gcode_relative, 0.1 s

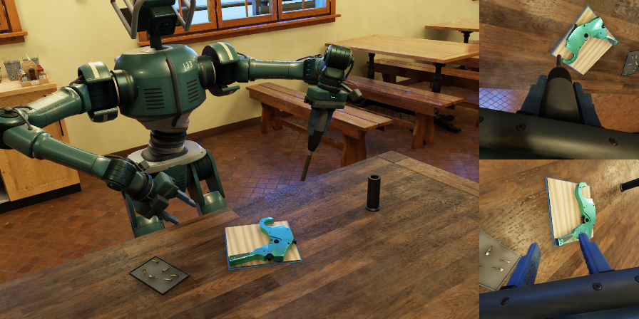R 432 -128 181, -6 68 -74, 22 73 65, 55. L 475 285 320, -12 -25 -96, 2 -97 25, 36. Base. Camera 1383 -444 740, -81 43 -39, 49 87 -7

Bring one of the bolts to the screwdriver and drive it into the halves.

T1 G91 G1 X0.9 Y-6.7 Z-10.1 A-3.0 B-1.9 C3.7 S52.6
T2 G91 G1 X-0.4 Y-14.7 Z-3.7 A-0.8 B0.4 C0.0 S0.4
